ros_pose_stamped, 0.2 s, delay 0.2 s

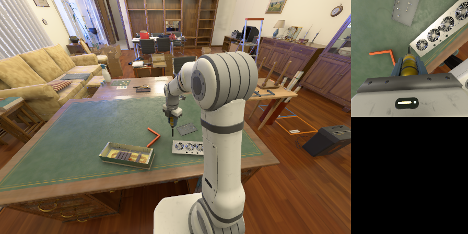R 524 95 201, 0 1 -100, -73 -68 0, 33. Base. Camera 7 140 709, 74 -9 -66, -12 -99 0
pose: {position: {x: 0.5242, y: 0.0954, z: 0.2014}, orientation: {x: -0.916, y: 0.401, z: 0.003, w: 0.002}}
gripper: {position: 0.0330}
base: {forward: 0.0000, left: 0.0000, turn_left: 0.000}

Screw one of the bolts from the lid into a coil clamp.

pose: {position: {x: 0.5034, y: 0.1910, z: 0.2088}, orientation: {x: -0.955, y: 0.297, z: 0.004, w: 0.004}}
gripper: {position: 0.0000}
base: {forward: 0.0002, left: 0.0000, turn_left: 0.000}
